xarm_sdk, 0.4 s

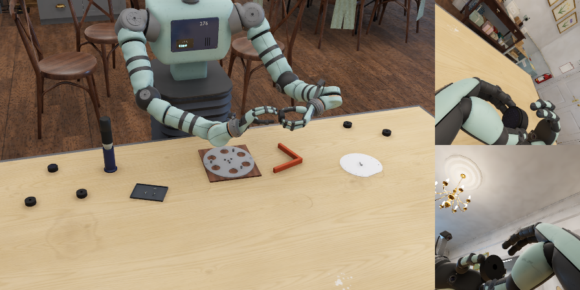R 555 152 247, 22 97 -3, 48 -8 87, 50, tips 13 8 105, 20 71 105, 5 71 105. L 565 186 247, -23 -97 4, -89 22 41, 30, tips 13 -18 105, 20 -60 105, 6 -60 105. Base. Camera 1901 -444 1050, -81 24 -53, 28 96 2
right.set_servo_cartesian([555.0, 151.7, 246.8, 92.0, -29.1, 166.2])
right.set_gripper_position(523)
right.move_thumb(13.0, 8.4, 104.6)
right.move_index(20.1, 70.5, 105.2)
right.move_middle(5.3, 70.6, 105.4)
left.set_servo_cartesian([565.2, 186.4, 247.4, 84.9, -66.0, -8.6])
left.set_gripper_position(314)
left.move_thumb(13.3, -17.5, 104.6)
left.move_index(20.2, -59.6, 105.3)
left.move_middle(5.8, -60.1, 104.8)
base.move(0.0, 0.0, 0.0)

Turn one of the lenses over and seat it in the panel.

right.set_servo_cartesian([559.9, 169.8, 246.5, 91.5, -29.2, 166.3])
right.set_gripper_position(522)
right.move_thumb(13.0, 8.5, 104.5)
right.move_index(19.6, 70.8, 105.5)
right.move_middle(5.8, 70.6, 105.3)
left.set_servo_cartesian([565.0, 186.3, 247.5, 84.9, -66.0, -8.6])
left.set_gripper_position(160)
left.move_thumb(13.9, -26.3, 102.6)
left.move_index(19.1, -56.6, 105.1)
left.move_middle(5.6, -55.7, 104.1)
